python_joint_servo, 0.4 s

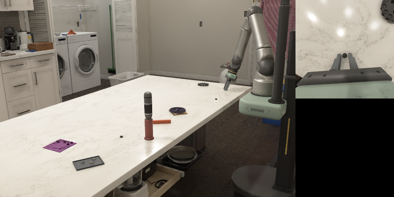R joints 51 29 9 131 44 22 -118, 377 -219 15, 28 19 -94, 54 -84 0, 23. Torso joints 442. Base. Camera -461 1952 604, 56 -78 -28, -82 -57 -3
arm.servo_j([0.894, 0.505, 0.152, 2.279, 0.765, 0.383, -2.057])
arm.gripper.move(0.023)
torso.move(0.442)
base.move(0.000, 0.000, 0.000)

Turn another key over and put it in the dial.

arm.servo_j([0.897, 0.507, 0.158, 2.281, 0.769, 0.376, -2.060])
arm.gripper.move(0.020)
